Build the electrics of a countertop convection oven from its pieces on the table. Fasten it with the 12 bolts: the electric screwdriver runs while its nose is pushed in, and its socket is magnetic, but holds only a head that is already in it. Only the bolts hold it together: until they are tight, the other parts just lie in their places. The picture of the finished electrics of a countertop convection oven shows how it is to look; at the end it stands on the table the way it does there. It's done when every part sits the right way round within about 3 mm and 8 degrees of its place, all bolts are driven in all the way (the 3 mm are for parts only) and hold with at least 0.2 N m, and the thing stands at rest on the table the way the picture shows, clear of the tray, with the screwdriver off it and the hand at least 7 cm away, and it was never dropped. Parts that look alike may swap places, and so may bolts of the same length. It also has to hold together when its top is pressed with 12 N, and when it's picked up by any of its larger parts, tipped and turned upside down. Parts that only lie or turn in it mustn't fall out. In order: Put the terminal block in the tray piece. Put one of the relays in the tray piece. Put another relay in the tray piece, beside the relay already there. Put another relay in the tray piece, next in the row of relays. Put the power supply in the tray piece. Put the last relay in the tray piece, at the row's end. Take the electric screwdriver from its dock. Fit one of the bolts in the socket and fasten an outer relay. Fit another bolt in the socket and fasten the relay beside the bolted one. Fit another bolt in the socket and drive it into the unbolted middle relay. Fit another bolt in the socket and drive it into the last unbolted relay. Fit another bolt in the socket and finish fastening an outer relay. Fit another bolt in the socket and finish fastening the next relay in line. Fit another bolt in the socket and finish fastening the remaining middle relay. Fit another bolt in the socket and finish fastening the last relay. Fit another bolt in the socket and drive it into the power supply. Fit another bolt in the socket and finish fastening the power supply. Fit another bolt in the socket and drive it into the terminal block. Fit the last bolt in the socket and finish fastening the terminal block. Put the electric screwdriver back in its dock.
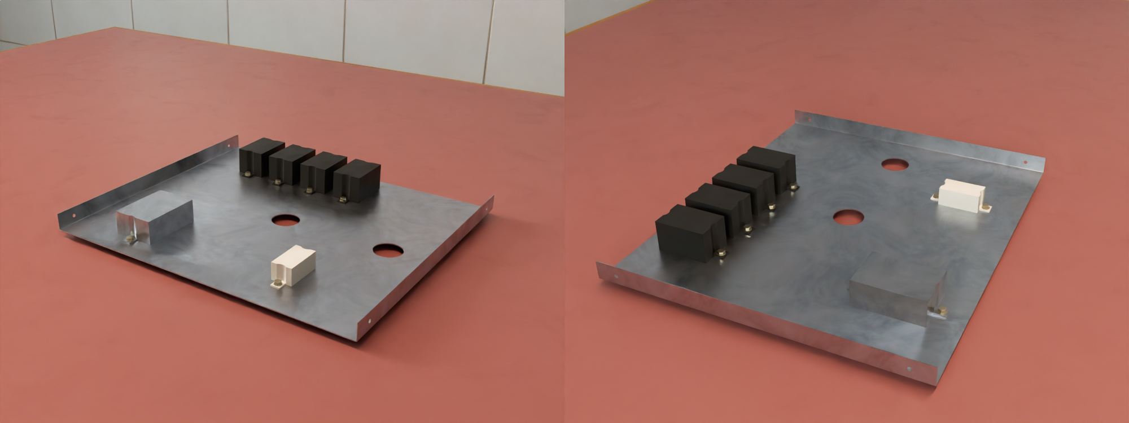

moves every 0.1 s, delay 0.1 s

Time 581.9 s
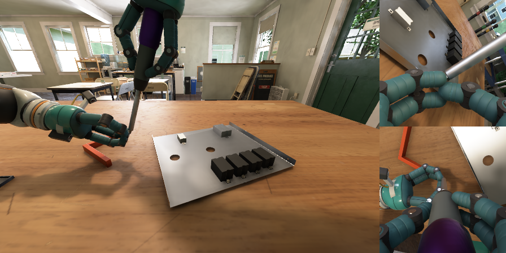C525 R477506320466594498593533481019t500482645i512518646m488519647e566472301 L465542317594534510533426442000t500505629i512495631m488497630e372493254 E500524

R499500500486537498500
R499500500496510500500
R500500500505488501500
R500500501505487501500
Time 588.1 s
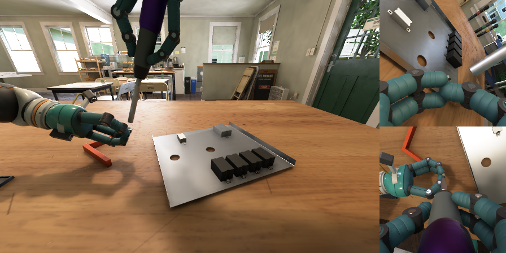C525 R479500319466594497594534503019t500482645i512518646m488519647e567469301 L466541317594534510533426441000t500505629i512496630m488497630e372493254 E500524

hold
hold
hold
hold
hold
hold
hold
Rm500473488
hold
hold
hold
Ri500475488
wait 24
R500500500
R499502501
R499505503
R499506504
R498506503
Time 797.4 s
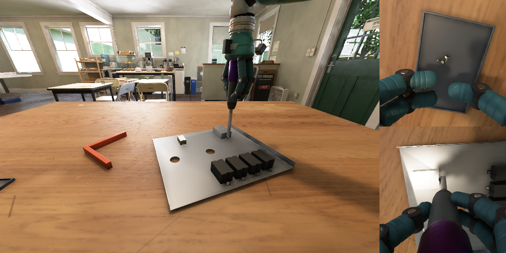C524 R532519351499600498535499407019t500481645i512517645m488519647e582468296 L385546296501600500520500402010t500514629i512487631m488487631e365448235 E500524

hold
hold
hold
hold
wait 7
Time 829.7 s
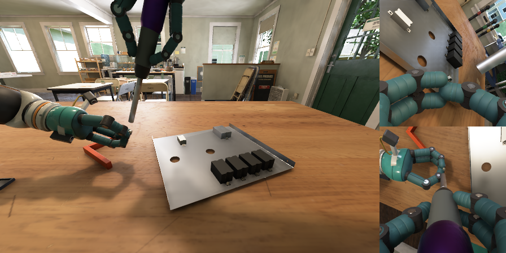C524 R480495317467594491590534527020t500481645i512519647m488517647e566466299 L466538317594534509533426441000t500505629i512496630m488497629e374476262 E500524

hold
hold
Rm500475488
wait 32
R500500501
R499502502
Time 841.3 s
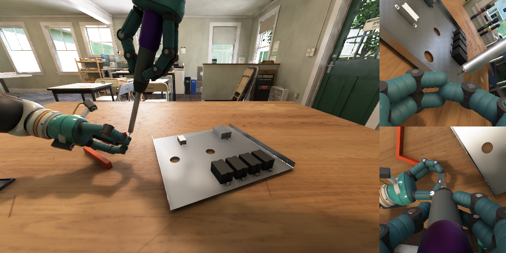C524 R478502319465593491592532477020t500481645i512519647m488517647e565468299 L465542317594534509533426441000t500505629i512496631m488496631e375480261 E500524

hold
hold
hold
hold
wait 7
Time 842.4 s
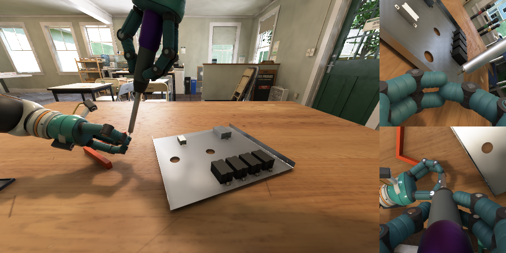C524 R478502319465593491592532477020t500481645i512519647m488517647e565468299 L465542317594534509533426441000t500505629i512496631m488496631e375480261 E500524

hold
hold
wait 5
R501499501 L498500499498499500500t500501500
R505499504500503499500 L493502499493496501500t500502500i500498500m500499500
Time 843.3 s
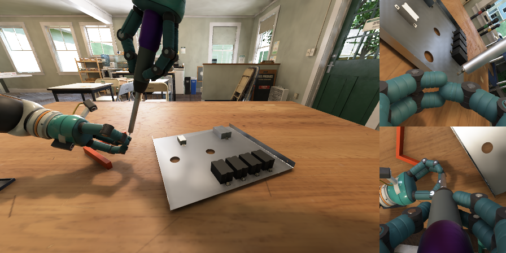C524 R478502319465593491592532477020t500481645i512519647m488517647e565468299 L465542317594534509533426441000t500505629i512496631m488496631e375480261 E500524

R511500510499506498500 L486503498487492504500t500504500i500496500m500496500
R519501519497511496500 L477502497479488506500t500505500i500494500m500494500
R526502527496515494500 L470500496472484507500
R531504533496517493500 L469500497470483508500
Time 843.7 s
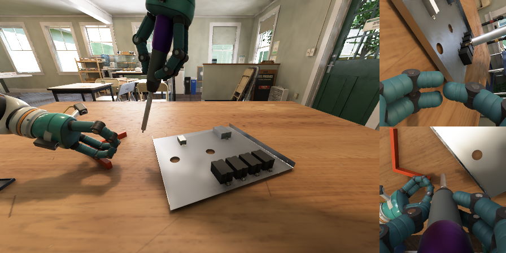C524 R484502325468595493590527465020t500481645i512519647m488517647e567468299 L457543316590543513544417466001t500510629i512492630m488492631e373474259 E500524

R534505536496519492500 L469500497471482508500i500499500
R535506537496521491500 L469502496472480507500
R535505536497521492500 L468504496473478507500
R535504535498521492500 L468505497474477507500
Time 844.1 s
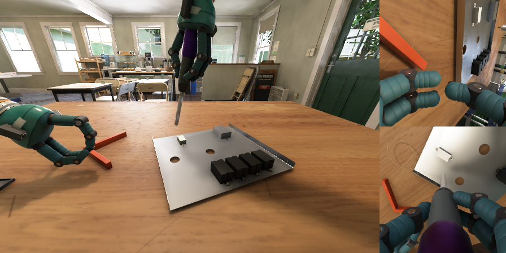C524 R499505341478597494578514438020t500481645i512519647m488517647e569465298 L443544314580558516556419518004t500511629i512490631m488490631e370463255 E500524

R536503536498521492500t500530484 L469504497474477506500
R535503537499521492500 L469503497475476506500
R533503536500521492500 L469503498477475506500e501481495
R531504533500519493500m500475488e474494501 L469502497478473506500
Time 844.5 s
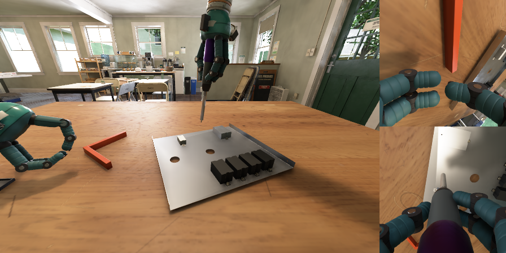C524 R515507357488599497555504417020t500481645i512519647m488517647e565462299 L429546313568571517547440565004t500511629i512490631m488490631e369455252 E500524

R525506526500515494500 L469502496479472506500
R518518517499511495500 L469506495479471506500e496496488
R510513512501507497500e482503499 L470500499482471506500e495497486
R504519505 L470503496483470506500
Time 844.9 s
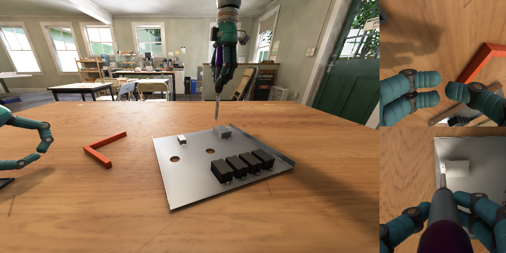C524 R525511367495600498537500407020t500481645i512519647m488517647e555460299 L415547312553582519517467593004t500511629i512490631m488490631e369449247 E500524

R499514502 L469500498485469505500e496496488
R499514500 L469503497485468505500
R499507500 L467503496486466505500e497500489
Re503502501 L468503497488466505500
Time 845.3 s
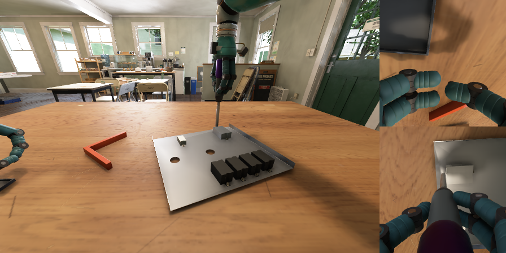C524 R525518368496600498535500406020t500481645i512519647m488517647e551464298 L401549310537591520473489596004t500511629i512490631m488490631e367449242 E500524

L470504496489467505500e498500493
L470502497492467505500
L469505495493466505500
L469503497494465505500
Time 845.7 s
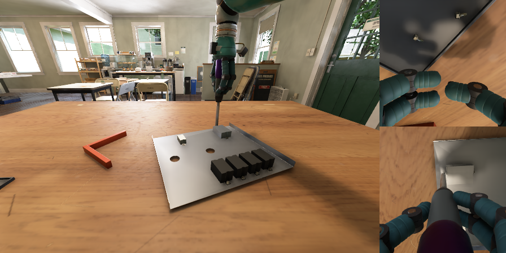C525 R524523369496600498537499407020t500481645i512519647m488517646e552469300 L387555308519596521430498571004t500511629i512490631m488490631e366453238 E500524

L470505496495467505500
R500500500 L477507497496474504500
L484508499497482503500
L493510500
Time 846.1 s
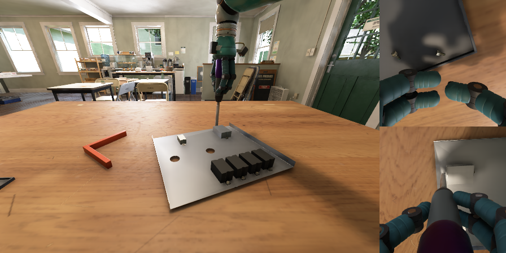C525 R524523369496600498537500407020t500481645i512519647m488517646e552469300 L375557307504598519407497536004t500511629i512490631m488490631e366453237 E500524

L499510500500498500500
L500508500
L500505501
L499503498
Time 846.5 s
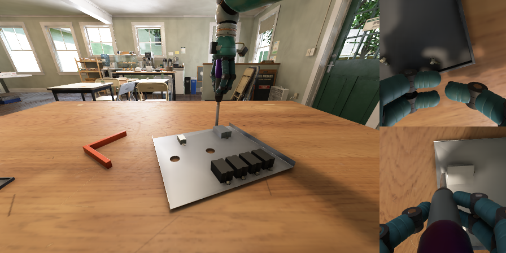C525 R524523369496600498537500407020t500481645i512519647m488517646e552469300 L374561307503598519405497532004t500511629i512490631m488490631e367454240 E500524

L499502496
L499502496
L499502496
L499501496
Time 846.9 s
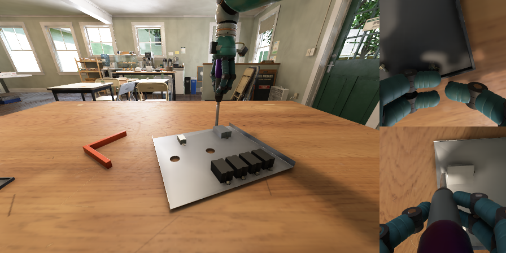C525 R524523369496600498537500407020t500481645i512519647m488517646e552469300 L374562305503598519405497532004t500511629i512490631m488490631e366454239 E500524

L498500496e497503494
L498500495
L497501494
L498500495
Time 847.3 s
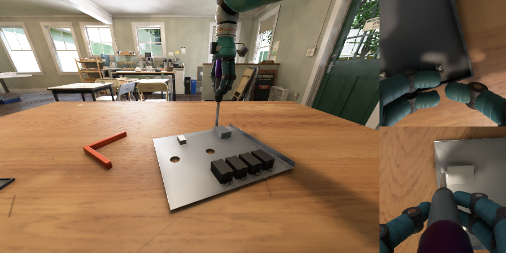C524 R525518368496600498535500406020t500481645i512519647m488517646e552464299 L373558304503598519406497533004t500511629i512490631m488490631e365450238 E500524

Ri500473487 L498500495
L499501496
L499501496
L498500496
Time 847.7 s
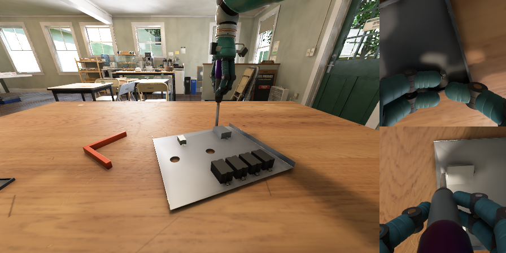C524 R525519368496600498535500406020t500481645i512519647m488517646e552464299 L373558302503598519406497533004t500511629i512490631m488490631e365450237 E500524

L498500496
L499500496
L499499496
L499497498
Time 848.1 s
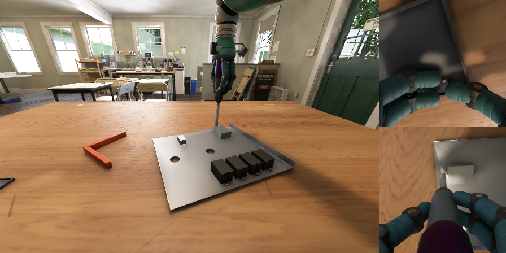C524 R525519368496600498535500406020t500481645i512519647m488517646e552464299 L372558301503598519406497533004t500511629i512490631m488490631e365450235 E500524

L500493499499500500500t500501500
L501488499497500501500
L502483498495500501500t500502500i500498500m500498500
L504478497491500501500
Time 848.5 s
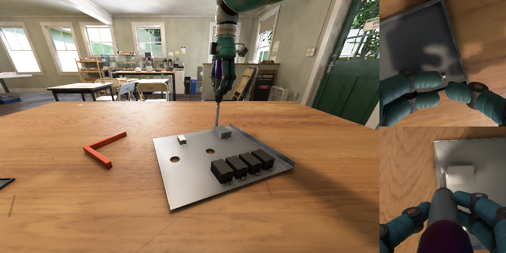C524 R525518368496600498535500406020t500481645i512519647m488517646e552464299 L372554300502599516406497533005t500512629i512490631m488490631e364449233 E500524

L505477497488500502500t500502500i500497500m500497500
L505481498489500502500
L504488498493500501500m500499500
L502494498496500500500
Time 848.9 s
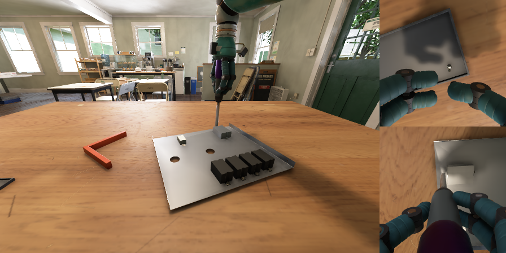C524 R525519368496600498535500406020t500481645i512519647m488517646e552464299 L374545299500600502406500533010t500514629i512487631m488487631e365447234 E500524

hold
hold
hold
hold
hold
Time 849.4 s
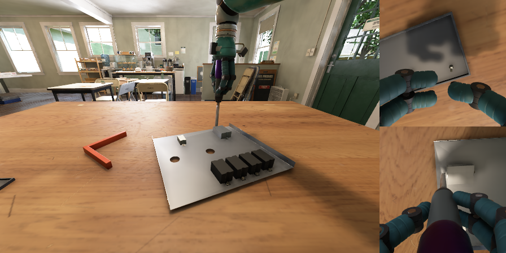C524 R525518368496600498535500406020t500481645i512519647m488517646e552464299 L374544298500600499406501533010t500514629i512487631m488487631e365447235 E500524

hold
hold
hold
hold
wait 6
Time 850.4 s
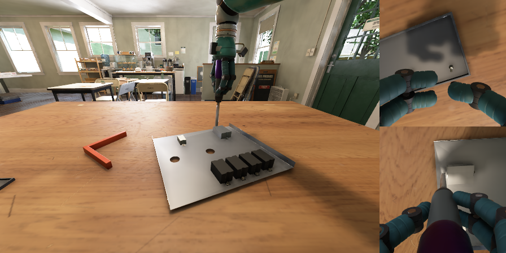C524 R525519368496600498535500406020t500481645i512519647m488517646e552464299 L374544298500600499406501533010t500514629i512487631m488487631e365447235 E500524

hold
hold
hold
hold
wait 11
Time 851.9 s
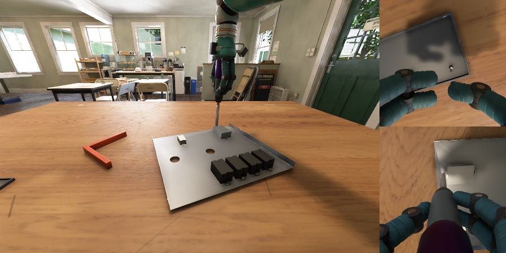C524 R525519368496600498535500406020t500481645i512519647m488517646e552464299 L374544298500600499406501533010t500514629i512487631m488487631e365447235 E500524

hold
hold
hold
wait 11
L500500500500499500500
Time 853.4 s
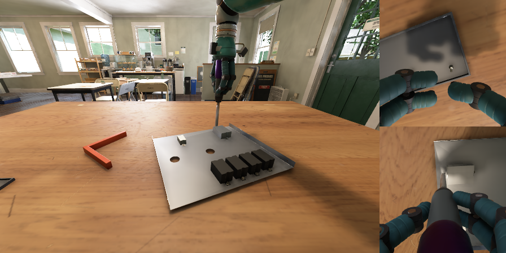C524 R525519368496600498535500406020t500481645i512519647m488517646e552464299 L374544298500600499406501533010t500514629i512487631m488487631e365447235 E500524

L500500500500496500500
L499500499500492500500
L499500498500485500500
L500501496500478500500
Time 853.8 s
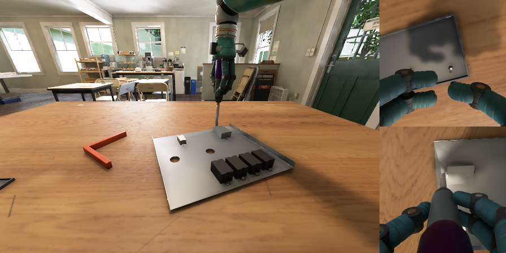C524 R525519368496600498535500406020t500481645i512519647m488517646e552464299 L374545298501600499403501525010t500514629i512487631m488487631e365447235 E500524

L500501495500471501500
L500500495500467501500
L500501494500465500500
L499502493500464500500
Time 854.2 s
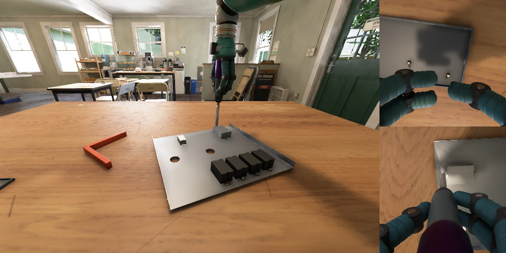C524 R525519368496600498535500406020t500481645i512519647m488517646e552464299 L374545296500600499402500480010t500514629i512487631m488487631e365447233 E500524

L499501494500464500500
L500500495501466500500
L500501496501470500500
L500501497500476500500
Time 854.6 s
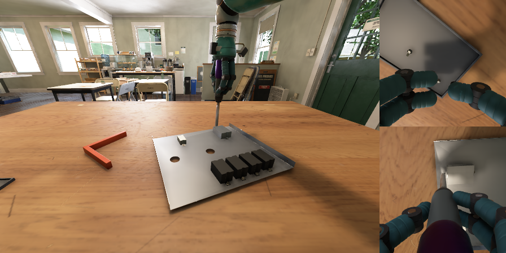C524 R525519368496600498535500406020t500481645i512519647m488517646e552464299 L374545293500600500425500434010t500514629i512487631m488487631e364447231 E500524

L500501498500484500500
L500501499500491500500
L500500499500496500500
hold
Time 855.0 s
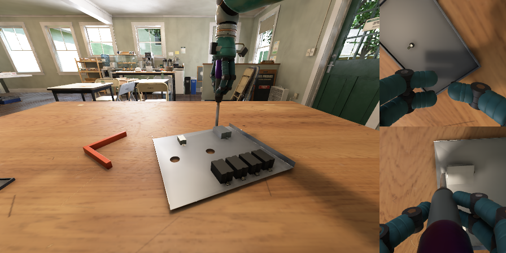C524 R525519368496600498535500406020t500481645i512519647m488517646e552464299 L374546293500600500441500420010t500514629i512487631m488487631e364447230 E500524

L500500500
hold
hold
hold
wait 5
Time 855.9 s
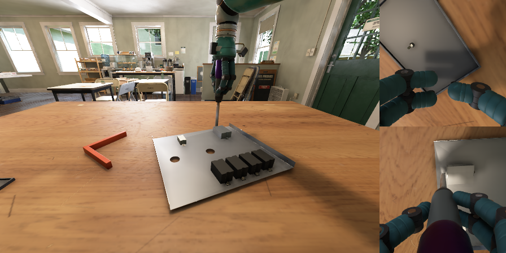C524 R525519368496600498535500406020t500481645i512519647m488517646e552464299 L374546293500600500441500420010t500514629i512487631m488487631e364447230 E500524

hold
hold
hold
hold
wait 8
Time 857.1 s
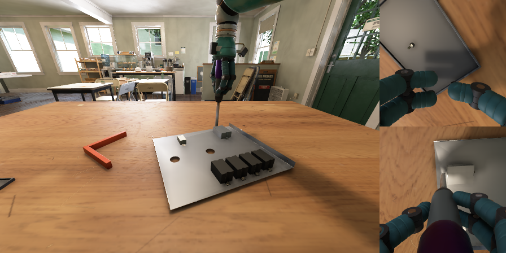C524 R525519368496600498535500406020t500481645i512519647m488517646e552464299 L374546293500600500441500420010t500514629i512487631m488487631e364447230 E500524

hold
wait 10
L501500500500501500500
L503500502500505500500
L507500505500511500500
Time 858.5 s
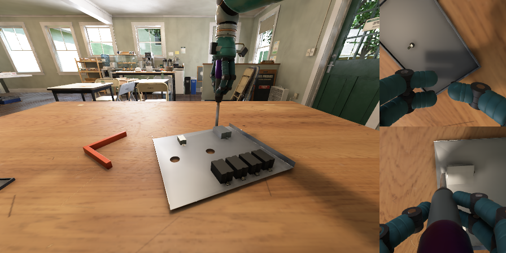C524 R525519368496600498535500406020t500481645i512519647m488517646e552464299 L374546293500600500440500420010t500514629i512487631m488487631e364447230 E500524

L514501509500520499500
L520501512500527499500e504499517
L522500512500529500500
L520499511500526500500
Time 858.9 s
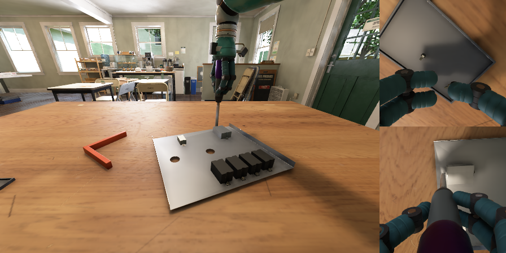C524 R525519368496600498535500406020t500481645i512519647m488517646e552464299 L380546296501600499420500439010t500514629i512487631m488487631e365447235 E500524

L514500507500520500500
L508499505500512500500
L503500502500505500500
L501500501
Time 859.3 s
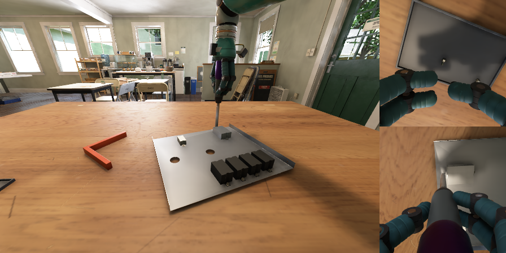C524 R525519368496600498535500407020t500481645i512519647m488517646e551464298 L386546300500600499406500466010t500514629i512487631m488487631e366448240 E500524

hold
hold
hold
hold
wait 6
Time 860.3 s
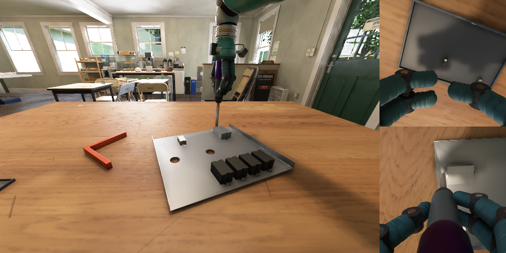C524 R525519368496600498535500406019t500481645i512519647m488517646e551464298 L386546300500600499406500467010t500514629i512487631m488487631e366448240 E500524

hold
hold
hold
hold
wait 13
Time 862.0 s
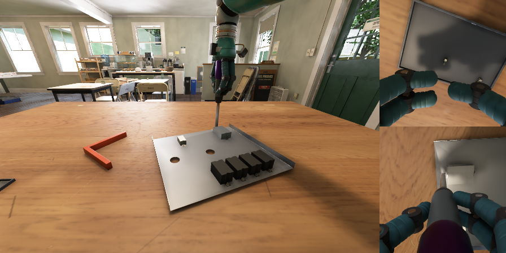C524 R525519368496600498535500406019t500481645i512519647m488517646e551464298 L386546300500600499406500467010t500514629i512487631m488487631e366448240 E500524

hold
hold
hold
hold
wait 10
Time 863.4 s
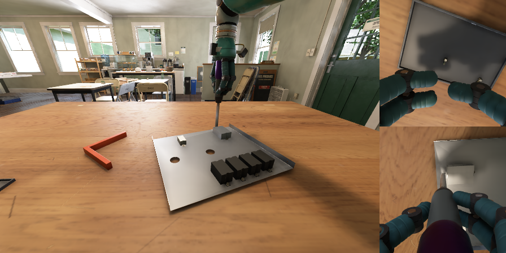C524 R525519368496600498535500406019t500481645i512519647m488517646e551464298 L386546300500600499406500467010t500514629i512487631m488487631e366448240 E500524

hold
hold
hold
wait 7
R501499497 L500503499
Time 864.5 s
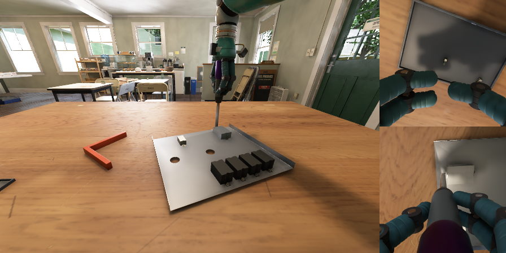C524 R525519368496600498535500406019t500481645i512519647m488517646e551464298 L386546300500600499406500467010t500514629i512487631m488487631e366448240 E500524

R502499495 L500507499i500501500m500501500
R502500496 L501513498
R500501498 L501517498t500499500
R500502499 L501519498
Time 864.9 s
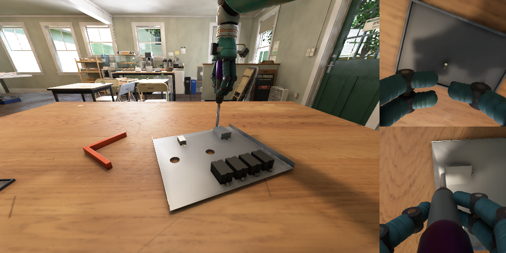C524 R525519367496600498535500407019t500481645i512519647m488517646e556465299 L387550300500600499406500467009t500514629i512487631m488488631e366449241 E500524

R501502499 L500519498
R501501499 L500514499e503502508
R500501499 L499508499
R500501499 L500504500
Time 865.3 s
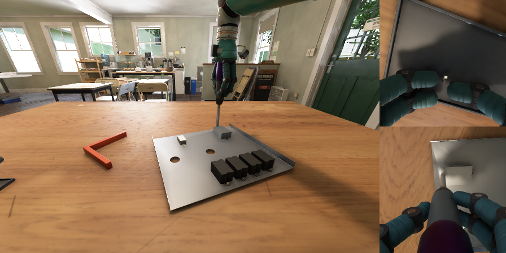C524 R526520367495600498535500407019t500481645i512519647m488517646e558466299 L387557299500600499406500467008t500513629i512488631m488488631e367451245 E500524

R500500500 L499503499500499500500
R500501500 L500503499
R499501500 L500502499
hold
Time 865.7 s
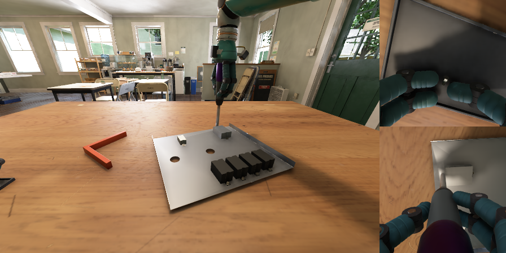C524 R526521367495600498535500406019t500481645i512519647m488517646e557466299 L387558299500600499406500466008t500513629i512488631m488488631e368451246 E500524

R500499500
hold
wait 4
L500501500
hold
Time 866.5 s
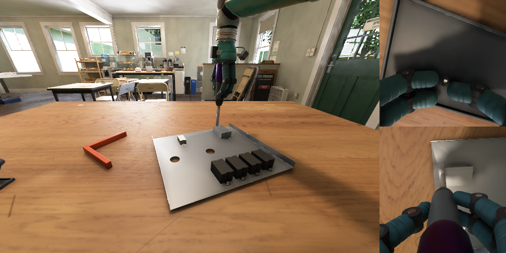C524 R526521367496600498535500406019t500481645i512519647m488517646e557466299 L387558299500600499406500466008t500513629i512488631m488488631e368451246 E500524

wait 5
Lt500499500i500502500m500502500
Lt500496500i500505500m500505500
Lt500496500m500505500
Lt500496500i500505500m500505500
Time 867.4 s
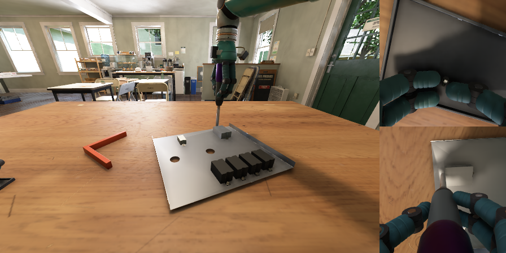C524 R526521367496600498535500406019t500481645i512519647m488517646e557466299 L387559299500600499406500466003t500511629i512490631m488491631e368451246 E500524

Lt500496500i500505500m500505500
Lt500496500
Lt500501500i500500499m500500499
Li500499499
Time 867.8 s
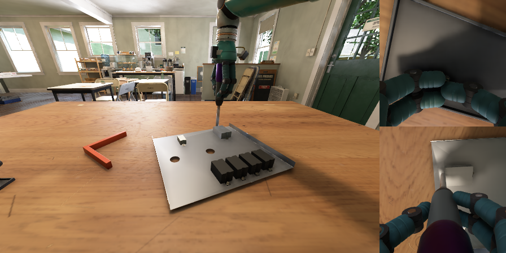C524 R526521367496600498535500406019t500481645i512519647m488517646e557466299 L387559299500600499406500466000t500507630i512495631m488495631e368451246 E500524

Lt500500499i500501500m500501500
hold
hold
Lt500499500
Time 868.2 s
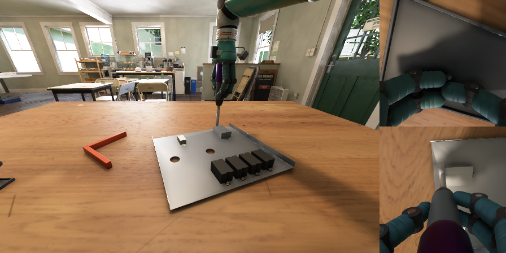C524 R526521367496600498535500406019t500481645i512519647m488517646e557466299 L387559299500600499406500466000t500507629i512495631m488496631e368451246 E500524

hold
hold
hold
hold
